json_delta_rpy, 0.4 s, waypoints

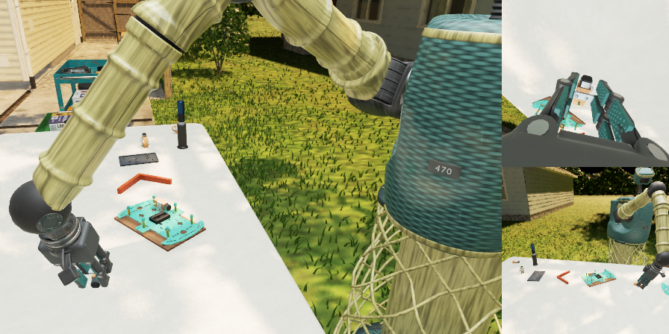R 733 -464 86, -36 -24 -90, 68 -73 -8, 33. Base. Camera 983 183 599, -68 -61 -40, -68 73 3

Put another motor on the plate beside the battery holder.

{"arm": {"position": {"x": -33.5, "y": 18.3, "z": 5.9}, "rotation": {"roll": 5.6, "pitch": 8.8, "yaw": 23.8}, "grip": 0.13}}
